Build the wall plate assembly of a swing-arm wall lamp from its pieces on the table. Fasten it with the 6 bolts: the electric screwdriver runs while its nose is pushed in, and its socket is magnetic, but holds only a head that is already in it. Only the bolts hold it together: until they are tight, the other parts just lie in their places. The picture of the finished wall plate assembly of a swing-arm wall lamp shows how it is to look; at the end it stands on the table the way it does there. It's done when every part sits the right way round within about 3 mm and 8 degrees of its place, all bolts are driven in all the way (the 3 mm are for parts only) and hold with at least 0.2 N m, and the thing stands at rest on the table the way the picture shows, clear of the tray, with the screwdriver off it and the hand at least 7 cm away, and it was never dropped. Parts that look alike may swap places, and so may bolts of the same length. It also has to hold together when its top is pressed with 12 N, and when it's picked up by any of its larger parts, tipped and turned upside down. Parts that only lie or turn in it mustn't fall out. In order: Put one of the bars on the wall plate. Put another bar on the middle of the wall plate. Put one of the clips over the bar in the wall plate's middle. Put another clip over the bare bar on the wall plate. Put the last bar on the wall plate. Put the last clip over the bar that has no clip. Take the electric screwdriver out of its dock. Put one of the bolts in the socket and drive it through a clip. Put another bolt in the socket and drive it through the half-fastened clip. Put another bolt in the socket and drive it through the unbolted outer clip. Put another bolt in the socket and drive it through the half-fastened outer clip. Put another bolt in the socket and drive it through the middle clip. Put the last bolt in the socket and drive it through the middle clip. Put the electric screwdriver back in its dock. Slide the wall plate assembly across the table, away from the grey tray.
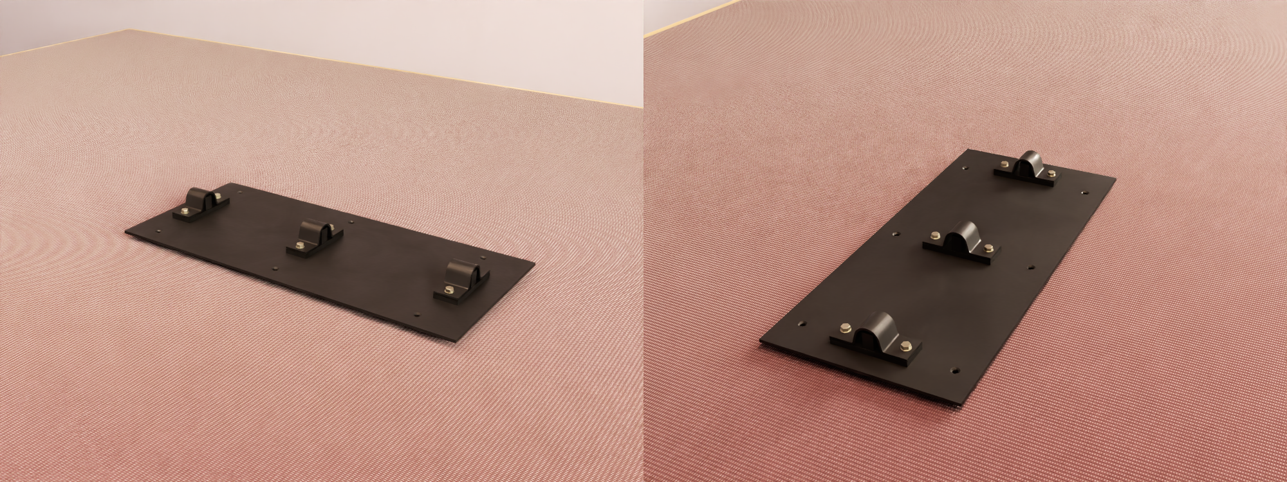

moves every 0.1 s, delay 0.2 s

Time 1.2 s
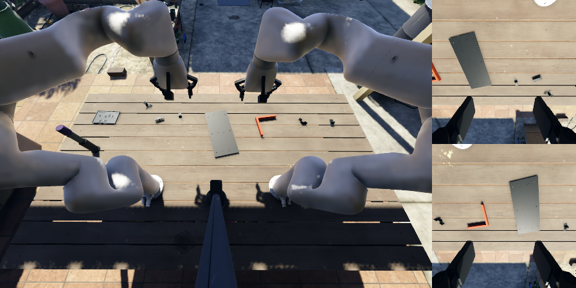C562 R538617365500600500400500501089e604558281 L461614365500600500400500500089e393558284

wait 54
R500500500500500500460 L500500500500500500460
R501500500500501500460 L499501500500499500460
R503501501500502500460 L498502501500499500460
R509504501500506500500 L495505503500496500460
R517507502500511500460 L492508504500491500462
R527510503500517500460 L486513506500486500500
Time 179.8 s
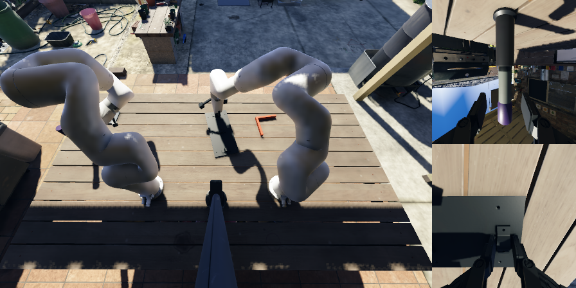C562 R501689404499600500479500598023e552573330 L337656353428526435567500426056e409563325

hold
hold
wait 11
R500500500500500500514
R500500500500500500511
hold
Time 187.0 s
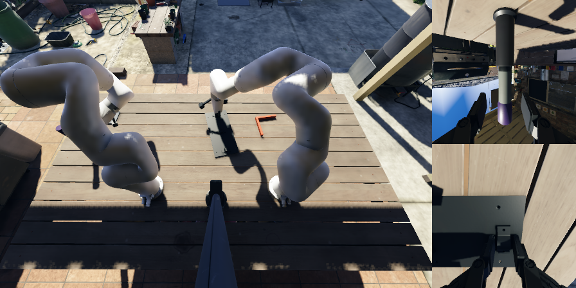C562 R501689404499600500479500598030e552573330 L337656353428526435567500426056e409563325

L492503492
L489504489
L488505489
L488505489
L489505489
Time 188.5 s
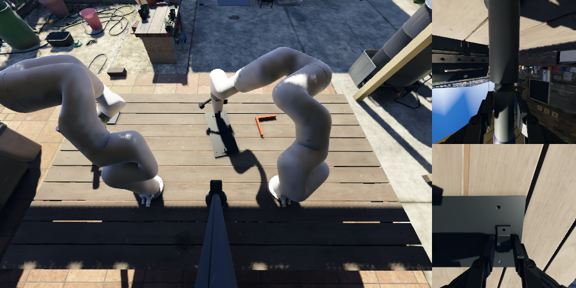C562 R501689404499600500479500598030e552573330 L327661343428526436567500425029e406563324

hold
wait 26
L500499500
L500496501
L500492502
L500486505
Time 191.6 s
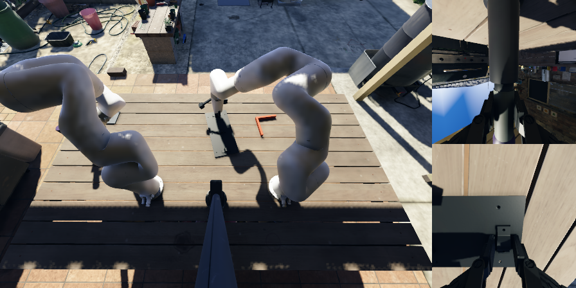C562 R501689404499600500479500598030e552573330 L327660343428526435567500426029e406562324

R500499500 L499480508
R500495500 L499473513
R500489500 L500469516
R499484501 L500463517
R500481501500500500526 L501462512
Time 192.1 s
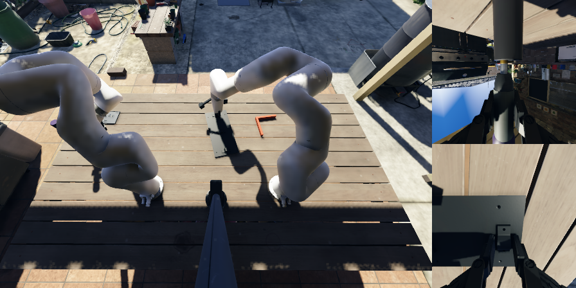C562 R501688404499600500479500598030e553572329 L326651345429525434568497427029e407560320

R500477500 L500462502504501501500
R500475499500501500500 L501460495
R498472497501503501500 L506464493505500501500
R498469494501506501500 L513470491504498500500
R497467492502508502500 L524479498506496499500
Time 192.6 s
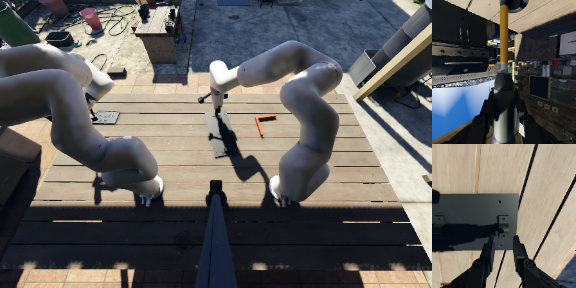C562 R501676403499600500480499598030e557567324 L327630347428527436567500426029e411555305

R497465490502510503500 L534487505509493498500
R497464491502512504500 L542495511511490497500
R497463490502512504500 L548498514512488496500
R497464489502512503500 L550500515512488496500
R495463489502512504500 L551501515511487497500
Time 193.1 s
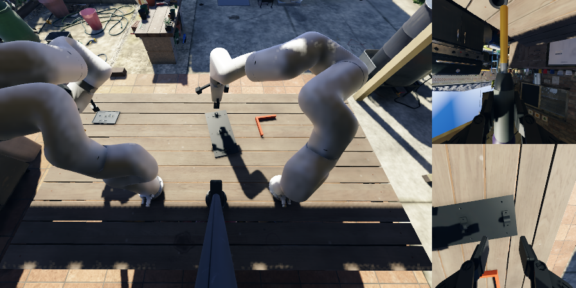C562 R499657399494600506499494600057e563560313 L344622348437540433575509435029e414554299

R495464490501512504500 L551501515510486497500
R496463489501512504500 L553502517510486496500
R496464488501511504500 L550503516510485496500
R497463488501511505500 L551502515509485496500
R497463488501512505500 L552501515508484496500
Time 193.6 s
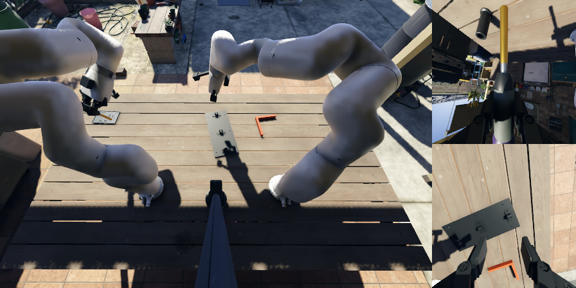C562 R497637393488599511522492597056e571556303 L372623356456558431589516457029e415555303

R496465488501512505500 L551502515507484497500
R496464488501512505500 L552502515506483496500
R496462490501512505500 L553502514505483496500
R496463490501511505500 L553500515505483496500
R496466490500511505500 L552500515503483496500
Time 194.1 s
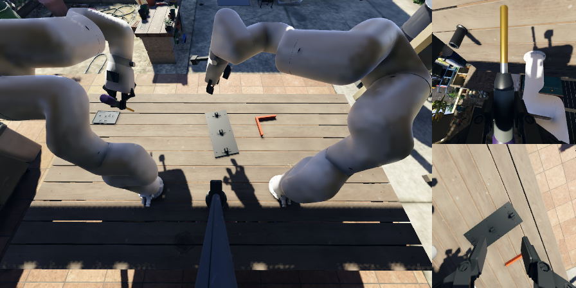C562 R495614386481597518547493588056e577554294 L403624364483571431599514491029e417556308

R497465489500511505500 L551498515502483496500
R497464488500512506500 L553498514502482496500
R497463489500512506500 L554497515501482496500
R497467490500511506500 L552499515500482495500
R496472492500509505500 L553500515499482495500
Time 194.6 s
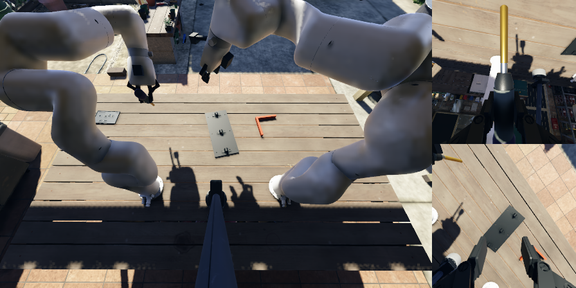C562 R493597380476594523564498577056e582554289 L429623371506574433598509519029e418557314

R496479494500507504500 L552499516498483495500
R496494498500505503500 L551499516497483495500
R495503500500503502500 L553500516496483495500
R495513503 L553500516496483495500
R494516505 L551501515495484495500
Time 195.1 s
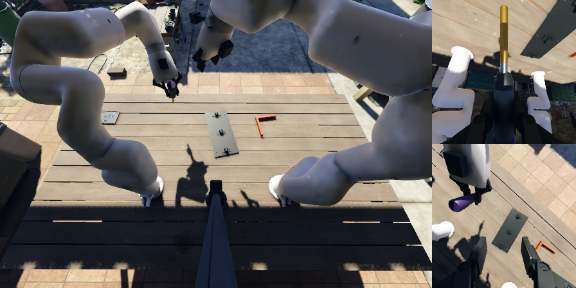C562 R491586377472592527574503567056e583554287 L457623379532570437587503549029e420560319

R495516505500500500500 L540500513496487496500
R497513504 L532501510496490496500
R498507502 L520501507498493497500
R499504501 L510502505498496498500
R499501500 L504500503499498499500
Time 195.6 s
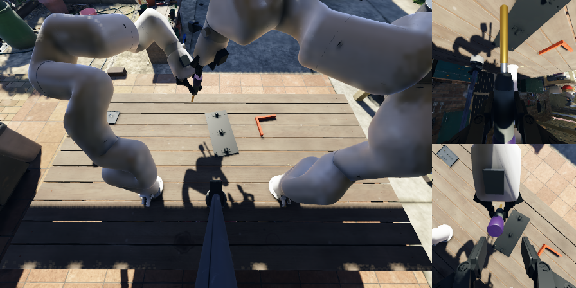C562 R489594379472592527575504567056e581554288 L479623385551563441574502567029e422562323

hold
hold
hold
hold
R500500500
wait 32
R500501501
R499503501
R498508502499501499500
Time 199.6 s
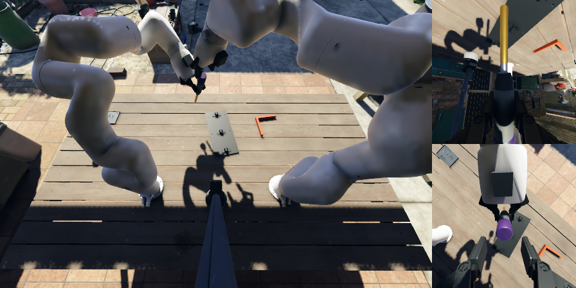C562 R488594379472592527575504567056e581554288 L481623386553562442573502569029e422562324

R496513504
R495515505499500499500
R495516506
R494515505
R495516504
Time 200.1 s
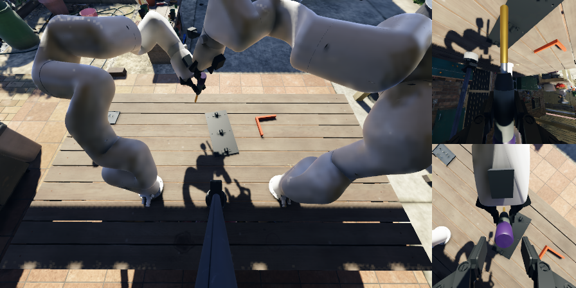C562 R487600381473593526575504566056e579554291 L481623386553562442573502569029e422562324

R496513504
R497513504500500500460
R498510503500500500460
R499506501500500500460
R499500501500500501460
